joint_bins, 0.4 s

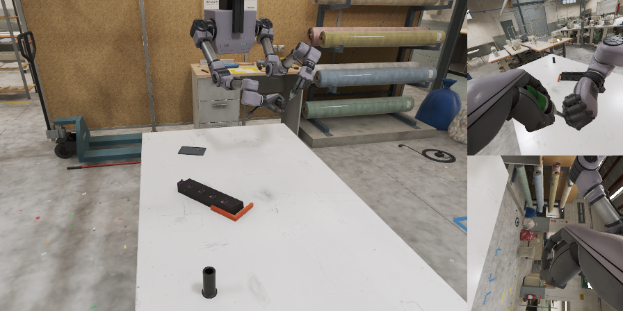R joints 43 -4 58 71 -88 -138, 646 2 272, 55 66 -51, -65 72 24, 0, tips 15 40 108, 21 51 109, 5 44 67, -12 41 59, -27 39 53. L joints 45 -11 82 28 -92 -7, 648 46 380, -12 -42 -90, -86 49 -12, 28, tips 14 -25 124, 22 -67 125, 5 -67 125, -12 -43 56, -28 -40 51. Torso joints 563. Base. Camera 1965 -1000 831, -79 42 -45, 46 89 2

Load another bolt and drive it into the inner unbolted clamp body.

128 128 128 128 128 128 1 128 128 128 128 128 128 128 128 128 128 128 128 128 128 128 129 131 125 138 127 116 33 128 128 128 128 128 128 128 128 128 128 128 128 128 128 128 128 128 128 128
